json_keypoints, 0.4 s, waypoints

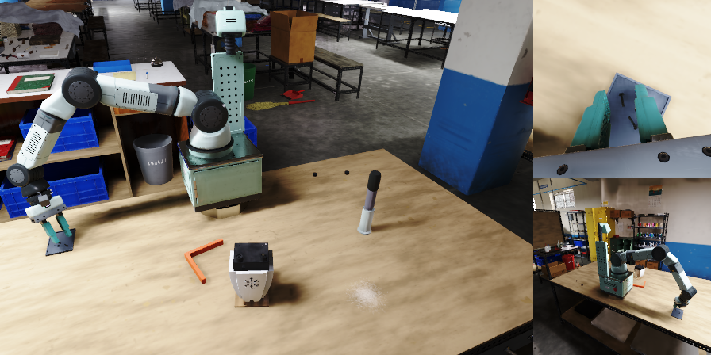R 49 -545 45, 37 23 -90, 53 -85 0, 30. Camera 1102 -277 797, -79 33 -52, 38 93 1
{"arm": {"points": [4.0, -572.8, 152.7, 35.6, -523.7, 44.8, 62.2, -566.5, 44.9]}}

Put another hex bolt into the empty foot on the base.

{"arm": {"points": [15.1, -564.5, 133.0, 52.3, -524.2, 25.2, 68.1, -550.2, 25.2]}}
